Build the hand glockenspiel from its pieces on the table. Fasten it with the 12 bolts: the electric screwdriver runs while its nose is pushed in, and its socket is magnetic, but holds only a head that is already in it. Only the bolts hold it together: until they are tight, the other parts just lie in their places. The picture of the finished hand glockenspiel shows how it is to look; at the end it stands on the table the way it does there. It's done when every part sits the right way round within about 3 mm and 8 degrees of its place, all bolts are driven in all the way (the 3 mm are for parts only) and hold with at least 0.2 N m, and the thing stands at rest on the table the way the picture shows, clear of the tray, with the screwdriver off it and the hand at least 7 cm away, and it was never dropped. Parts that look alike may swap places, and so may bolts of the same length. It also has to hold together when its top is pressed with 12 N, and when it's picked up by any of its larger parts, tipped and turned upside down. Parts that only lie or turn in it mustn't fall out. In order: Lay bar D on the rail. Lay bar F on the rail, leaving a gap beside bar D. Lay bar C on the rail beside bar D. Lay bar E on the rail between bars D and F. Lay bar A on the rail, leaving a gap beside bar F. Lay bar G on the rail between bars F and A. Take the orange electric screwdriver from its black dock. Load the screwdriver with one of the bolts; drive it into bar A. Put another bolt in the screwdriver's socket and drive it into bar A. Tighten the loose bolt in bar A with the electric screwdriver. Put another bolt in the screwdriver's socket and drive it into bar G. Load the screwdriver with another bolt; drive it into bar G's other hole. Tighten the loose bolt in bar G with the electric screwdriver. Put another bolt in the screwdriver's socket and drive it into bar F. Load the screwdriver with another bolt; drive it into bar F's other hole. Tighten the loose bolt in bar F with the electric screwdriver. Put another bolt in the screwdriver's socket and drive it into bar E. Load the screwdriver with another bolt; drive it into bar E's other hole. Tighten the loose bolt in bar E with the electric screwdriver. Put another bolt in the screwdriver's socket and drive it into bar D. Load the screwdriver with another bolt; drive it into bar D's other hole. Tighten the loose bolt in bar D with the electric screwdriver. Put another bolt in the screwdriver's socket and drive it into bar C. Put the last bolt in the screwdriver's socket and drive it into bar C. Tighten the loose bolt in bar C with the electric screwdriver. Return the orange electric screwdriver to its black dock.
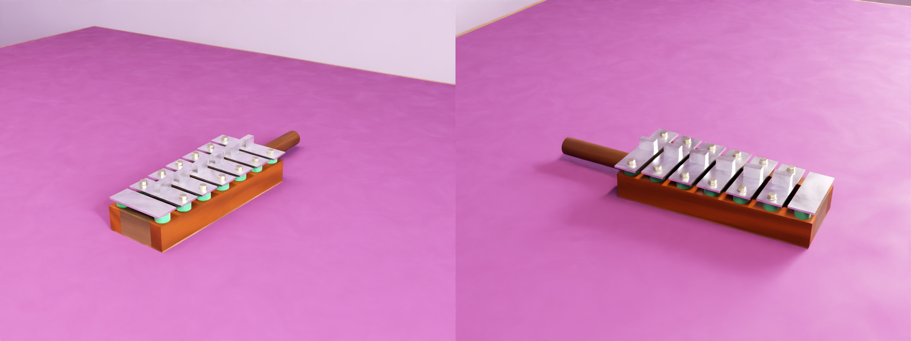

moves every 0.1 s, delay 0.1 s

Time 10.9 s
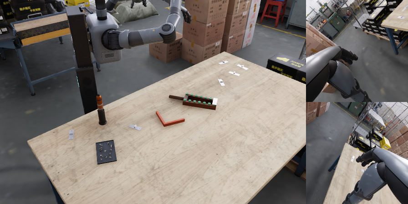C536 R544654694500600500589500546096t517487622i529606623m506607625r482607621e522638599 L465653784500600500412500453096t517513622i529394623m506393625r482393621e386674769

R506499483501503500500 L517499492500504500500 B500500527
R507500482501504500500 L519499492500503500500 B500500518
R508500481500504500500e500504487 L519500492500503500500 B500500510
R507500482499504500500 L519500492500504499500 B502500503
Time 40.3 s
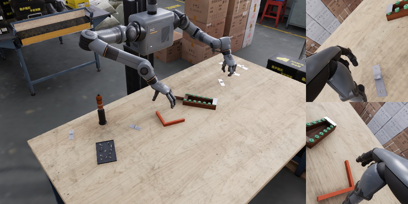C536 R514716542500600500594500466096t517487622i529606623m506607625r482607621e411642580 L630733647500600500459500591026t517484609i526427609m506456575r487460567e583697749

Lt500489499i499510500
Lt500491500i499505500
Lt500493500i499504500
Lt500499500i500502499
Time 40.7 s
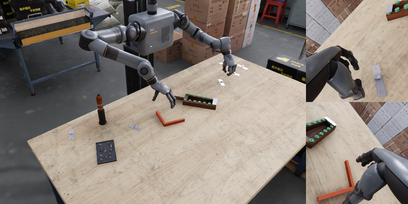C536 R514716542500600500594500466096t517487622i529606623m506607625r482607621e411642580 L630733647500600500459500591009t517472608i525437609m506456575r487460567e583697749

Lt501500498i500508497m500500498r500499498
Lt501493495i499513493m500500497r500500497
Lt502488494i499513493m500500497r500500497
Lt500501502i501494503m500500502r500500502
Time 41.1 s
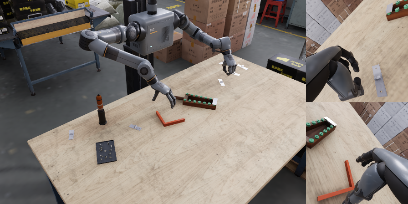C536 R514716542500600500594500466096t517487622i529606623m506607625r482607621e411642580 L630733647500600500459500591000t518467605i525448605m506456573r487460565e583697749

Lt499504504
Lr500500502
hold
hold
